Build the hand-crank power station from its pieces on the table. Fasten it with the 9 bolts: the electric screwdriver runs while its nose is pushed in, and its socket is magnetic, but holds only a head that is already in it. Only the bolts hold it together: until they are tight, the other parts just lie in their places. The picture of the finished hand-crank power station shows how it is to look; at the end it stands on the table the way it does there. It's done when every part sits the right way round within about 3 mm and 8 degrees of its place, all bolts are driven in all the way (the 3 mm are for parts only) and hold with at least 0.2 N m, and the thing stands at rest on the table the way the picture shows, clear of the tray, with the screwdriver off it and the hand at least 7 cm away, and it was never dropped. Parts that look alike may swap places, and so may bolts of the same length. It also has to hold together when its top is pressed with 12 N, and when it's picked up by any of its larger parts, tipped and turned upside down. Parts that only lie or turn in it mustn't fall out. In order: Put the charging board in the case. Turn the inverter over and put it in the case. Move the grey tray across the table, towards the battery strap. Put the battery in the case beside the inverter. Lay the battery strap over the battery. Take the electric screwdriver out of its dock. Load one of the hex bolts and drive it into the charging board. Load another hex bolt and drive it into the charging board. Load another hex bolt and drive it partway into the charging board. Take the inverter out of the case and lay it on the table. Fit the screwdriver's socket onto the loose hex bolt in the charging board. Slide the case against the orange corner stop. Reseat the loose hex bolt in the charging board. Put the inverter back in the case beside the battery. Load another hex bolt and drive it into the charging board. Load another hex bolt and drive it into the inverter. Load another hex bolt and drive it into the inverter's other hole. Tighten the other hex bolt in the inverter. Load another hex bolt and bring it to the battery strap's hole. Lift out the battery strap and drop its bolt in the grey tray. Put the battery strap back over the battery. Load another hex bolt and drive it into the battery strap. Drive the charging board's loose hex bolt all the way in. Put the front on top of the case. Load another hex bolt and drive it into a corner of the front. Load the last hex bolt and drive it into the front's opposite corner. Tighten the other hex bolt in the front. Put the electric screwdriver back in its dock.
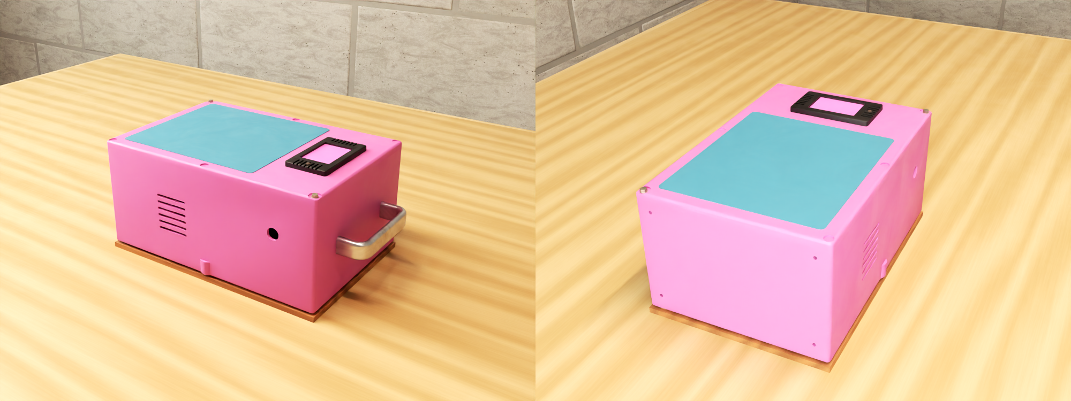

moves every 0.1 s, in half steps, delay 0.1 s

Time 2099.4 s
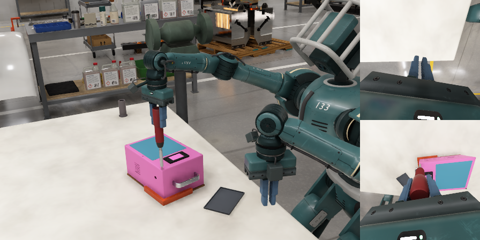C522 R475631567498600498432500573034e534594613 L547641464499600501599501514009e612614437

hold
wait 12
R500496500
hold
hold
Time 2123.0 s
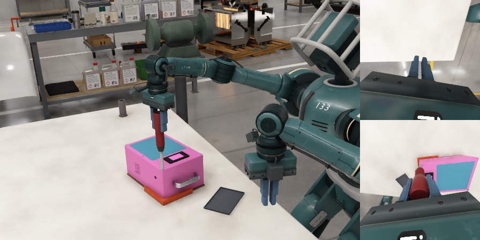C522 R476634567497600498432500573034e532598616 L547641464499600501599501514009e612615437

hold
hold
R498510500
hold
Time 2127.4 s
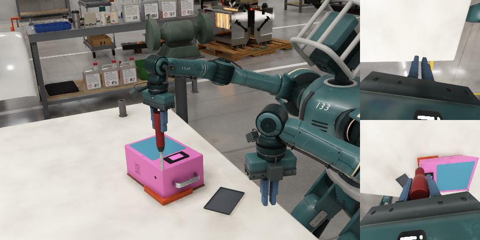C522 R476634567497600498432500573034e532600616 L547641464499600501599501514009e612614437

hold
hold
hold
hold
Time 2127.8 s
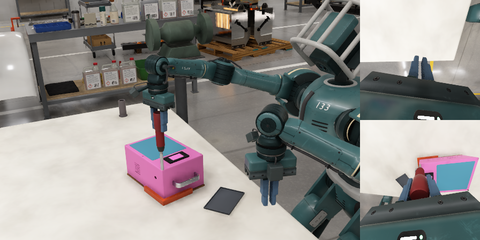C522 R476634567497600498432500573034e532600616 L547641464499600501599501514009e612614437

hold
hold
hold
hold
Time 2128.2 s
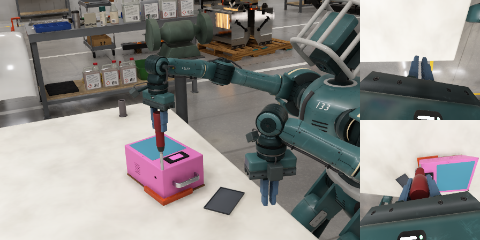C522 R476634567497600498432500573034e532600616 L547641464499600501599501514009e612614437

hold
hold
hold
hold
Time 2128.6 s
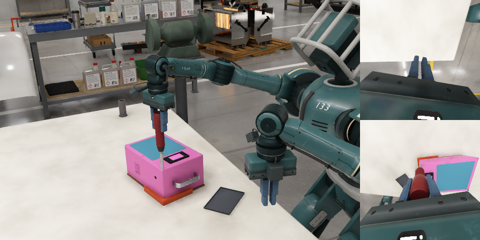C522 R476634567497600498432500573034e532600616 L547641464499600501599501514009e612614437

hold
hold
hold
hold
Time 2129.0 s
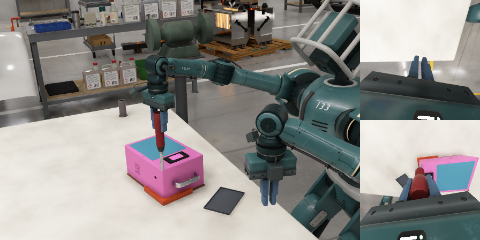C522 R476634567497600497432500573034e532600616 L547641464499600501599501514009e612614437

hold
hold
hold
hold
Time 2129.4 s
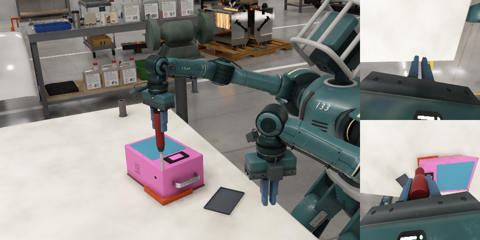C522 R476634567497600497432500573034e532600616 L547641464499600501599501514009e612614437

hold
hold
hold
hold
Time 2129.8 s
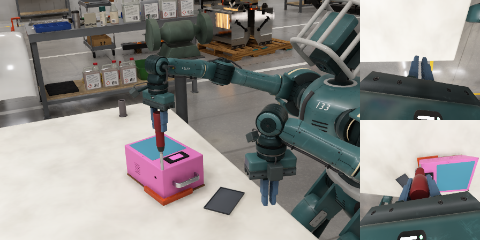C522 R476634567497600497432500573034e532600616 L547641464499600501599501514009e612614437

hold
hold
hold
hold
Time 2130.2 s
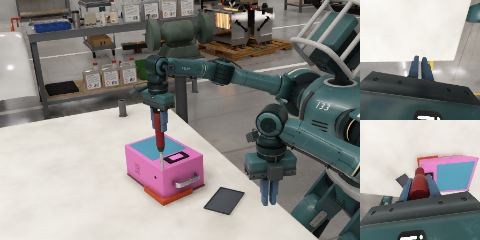C522 R476634567497600497432500573034e532600616 L547641464499600501599501514009e612614437

hold
hold
hold
hold
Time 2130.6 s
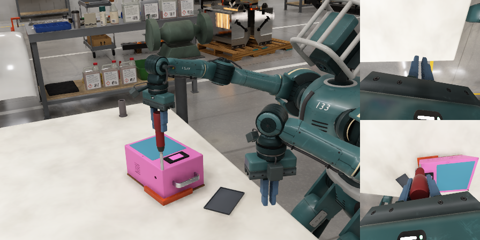C522 R476634567497600497432500573034e532600616 L547641464499600501599501514009e612614437

hold
hold
hold
hold
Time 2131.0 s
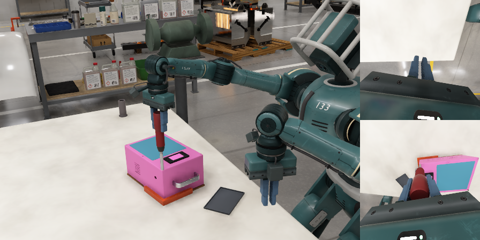C522 R476634567497600497432500573034e532600616 L547641464499600501599501514009e612614437

hold
hold
hold
hold
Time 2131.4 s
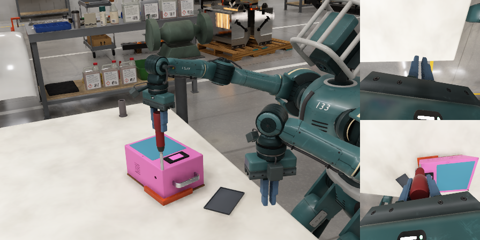C522 R476634567497600497432500573034e532600616 L547641464499600501599501514009e612614437

hold
hold
R500504500
R502500500
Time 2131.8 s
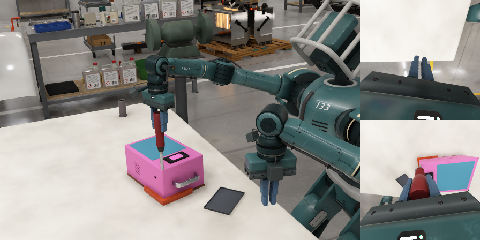C522 R476634567497600497432500573034e532600616 L547641464499600501599501514009e612614437

R502492502
R502480502
R501470514
R503462528
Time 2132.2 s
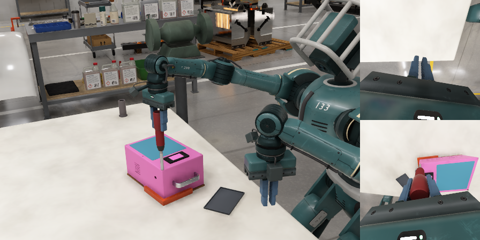C522 R476633567498600497432501573034e532599616 L547641464499600501599501514009e612615437

R500474550
R499484570
R497492588
R496496596
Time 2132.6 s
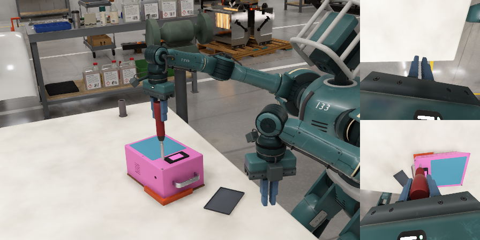C522 R476628577498600498432500573034e532597623 L547641464499600501599501514009e612614437

R494498600
R494496598
R494496598
R496496600e520496563
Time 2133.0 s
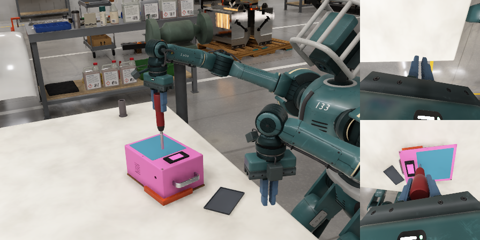C522 R475627597498600497432501573034e534598639 L547641464499600501599501514009e612614437

R496496600
R494492600
R494494600
R496496600
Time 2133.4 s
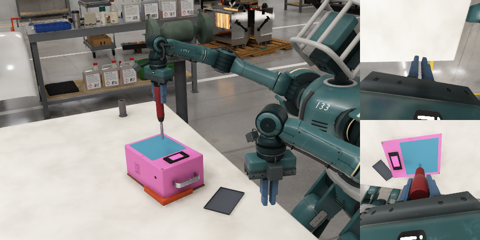C522 R474627618498600497432501573034e538598651 L547641464499600501599501514009e612614437

R496500596
R497502588
R495508568
R496514546
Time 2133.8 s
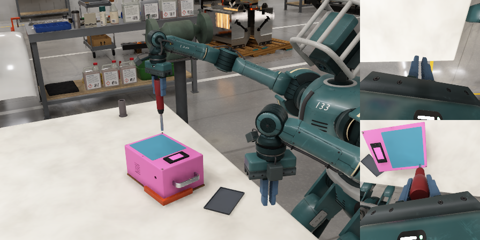C522 R473627639498600497432501573034e541600659 L547641464499600501599501514009e612614437

R497514522
R500512508
hold
hold
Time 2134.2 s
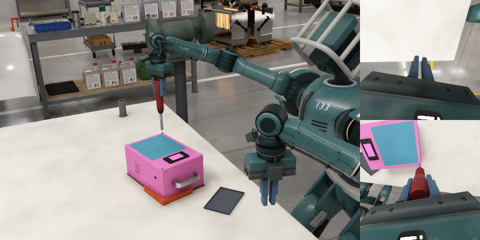C522 R472630645498600497432501573034e542601662 L547641464499600501599501514009e612614437

hold
hold
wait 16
R502502500
R502508500
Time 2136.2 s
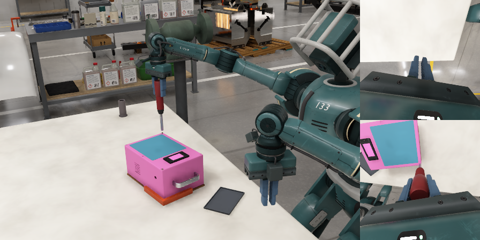C522 R472630645498600497432501573034e542601662 L547641464499600501599501514009e612614437

R500510502
R500506500
R500506498
R500506498
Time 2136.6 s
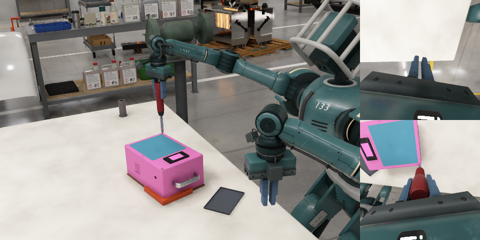C522 R472632645498600497432501573034e542602663 L547641464499600501599501514009e612614437

R502504500
hold
R500506500500502498500
hold
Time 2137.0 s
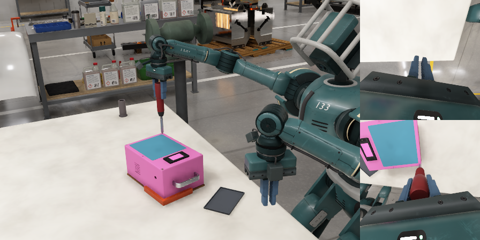C522 R472633645497600497432500573034e542603663 L547641464499600501599501514009e612614437

hold
hold
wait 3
R500508500
hold
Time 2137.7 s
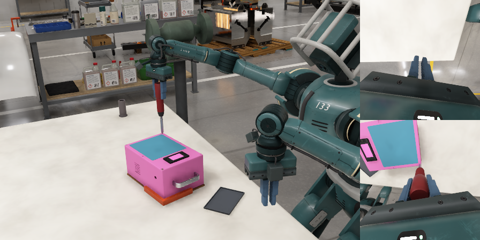C522 R472633645498600498432500574034e542603663 L547641464499600501599501514009e612614437

hold
hold
R500508502
hold
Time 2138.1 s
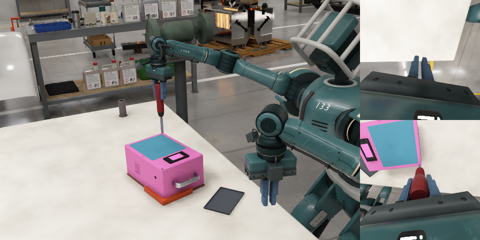C522 R472633645498600498432500574034e542603663 L547641464499600501599501514009e612614437

hold
hold
R502508500
hold
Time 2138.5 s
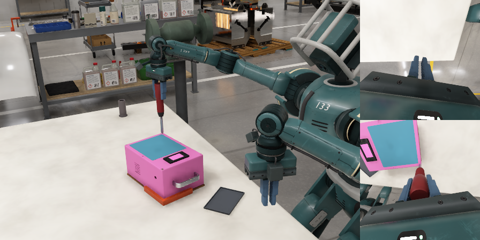C522 R472633645497600498432500573034e542603663 L547641464499600501599501514009e612614437

hold
R500508502
hold
hold
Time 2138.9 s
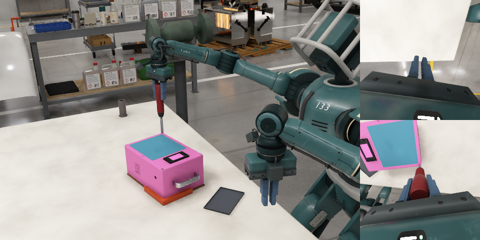C522 R472633645497600498432500573034e542603664 L547641464499600501599501514009e612614437

hold
R502508500
hold
hold
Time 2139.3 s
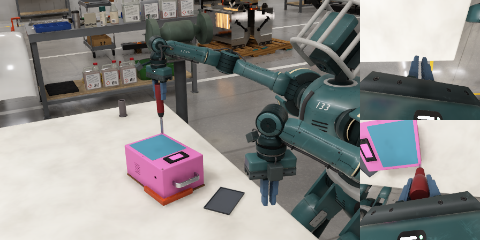C522 R472634645497600498432500573034e542603664 L547641464499600501599501514009e612614437

R500508502
hold
hold
hold
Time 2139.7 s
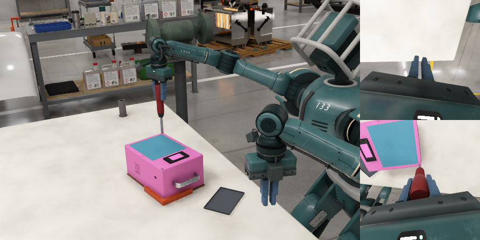C522 R472634645497600497432500573034e542603664 L547641464499600501599501514009e612614437

R502510502
hold
R500508502
hold
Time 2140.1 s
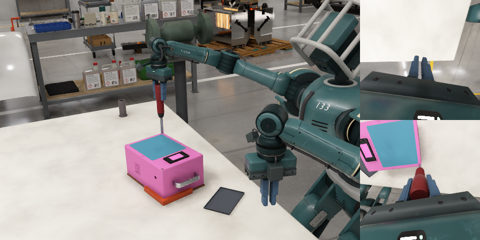C522 R472634645497600497432500573034e543604664 L547641464499600501599501514009e612614437

hold
hold
hold
R502510500
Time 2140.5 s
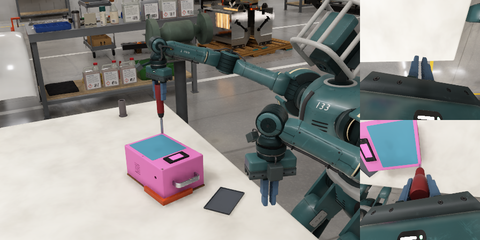C522 R472634645497600497432500573034e542604664 L547641464499600501599501514009e612614437

hold
R500508502
hold
hold
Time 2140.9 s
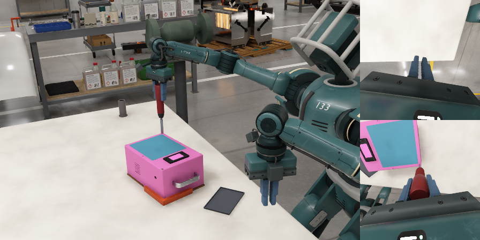C522 R472634645497600498432500573034e542604664 L547641464499600501599501514009e612614437

hold
hold
hold
hold
